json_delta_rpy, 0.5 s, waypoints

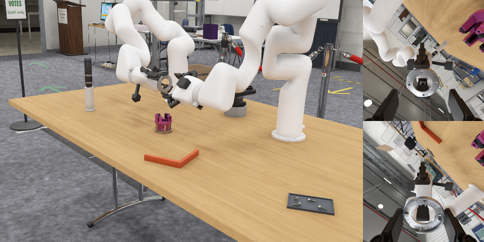R 401 -20 191, 0 100 0, -72 0 -70, 67. L 404 44 190, 0 -100 0, 71 0 -71, 81. Camera 1348 1200 510, -62 -73 -29, -76 65 2

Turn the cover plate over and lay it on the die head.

{"right": {"position": {"x": 0.1, "y": 0.1, "z": 0.1}, "rotation": {"roll": 0.1, "pitch": 0.0, "yaw": 0.0}, "grip": 0.56}, "left": {"position": {"x": -2.2, "y": -33.0, "z": -0.6}, "rotation": {"roll": 0.1, "pitch": 0.5, "yaw": 0.0}, "grip": 0.87}}
